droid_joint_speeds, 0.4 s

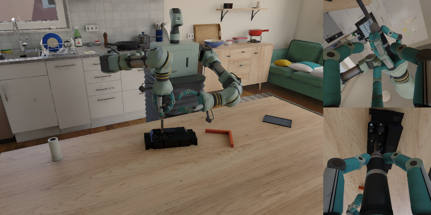R joints 103 51 -91 94 -123 122 41, 512 -313 183, -1 1 -100, -77 64 1, 23, tips 0 -21 146, 18 9 145, -16 7 144. L joints 68 0 -61 58 -67 69 -4, 529 -226 201, -27 -96 -10, 96 -27 0, 54, tips 0 35 146, 30 -18 146, -31 -17 146. Torso joints 254. Base. Camera 1375 -708 625, -83 38 -41, 42 91 -1

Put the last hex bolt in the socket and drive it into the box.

[-0.06, 0.01, 0.01, 0.04, -0.01, -0.05, 0.05, 0.94, 0.000, 0.000, 0.000, 0.000, 0.000, 0.000, 0.000, 0.000, 0.000, 0.00, 0.00, 0.00, 0.00, 0.00, 0.00, 0.00, 0.62, 0.000, 0.000, 0.000, 0.000, 0.000, 0.000, 0.000, 0.000, 0.000, 0.000, 0.000, 0.000, 0.000]
